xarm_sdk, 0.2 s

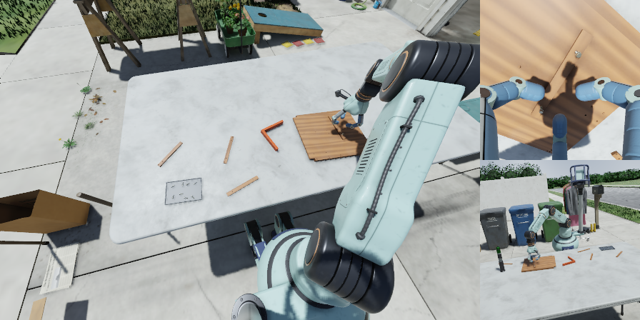R 431 -411 51, 0 0 -100, -3 -100 0, 40, tips 0 -28 133, 24 14 133, -24 14 133. Base. Head -14 62. Camera 41 194 650, 46 -11 -88, -24 -97 0
arm.set_servo_cartesian([430.6, -410.5, 51.2, 179.8, 0.0, -1.8])
arm.set_gripper_position(239)
arm.move_thumb(0.0, -27.9, 132.6)
arm.move_index(24.4, 13.9, 132.8)
arm.move_middle(-24.4, 13.7, 132.8)
base.move(0.0, 0.0, 0.0)
head.move(-14.0, 61.9)

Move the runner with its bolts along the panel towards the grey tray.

arm.set_servo_cartesian([430.6, -410.5, 39.2, 179.8, 0.0, -2.3])
arm.set_gripper_position(240)
arm.move_thumb(0.0, -28.1, 132.6)
arm.move_index(24.6, 13.9, 132.7)
arm.move_middle(-24.6, 13.7, 132.8)
base.move(-0.1, 0.0, 0.0)
head.move(-14.2, 61.8)
